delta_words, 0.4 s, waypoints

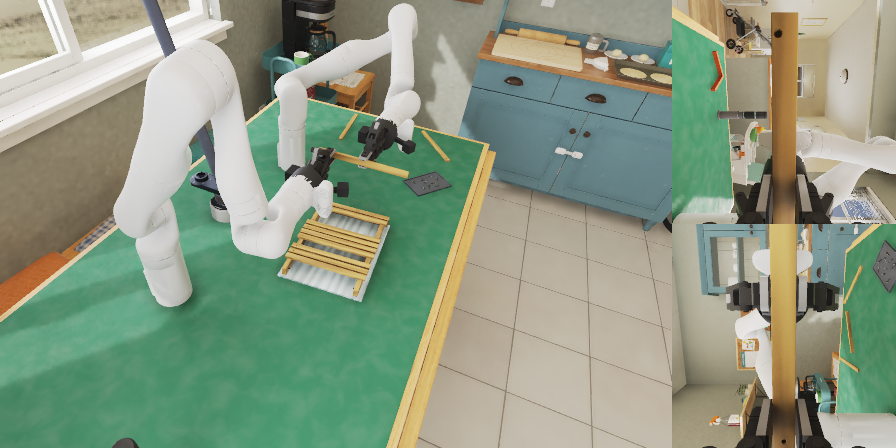R 10 561 847, 40 0 92, 0 100 0, 15. L 103 560 855, -40 1 -92, 0 -100 -1, 15. Camera 889, 4 67 74, 100 -5 0

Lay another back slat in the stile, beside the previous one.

R right 0 tipaway 0 close 3 L left 1 tipaway 0 open 12
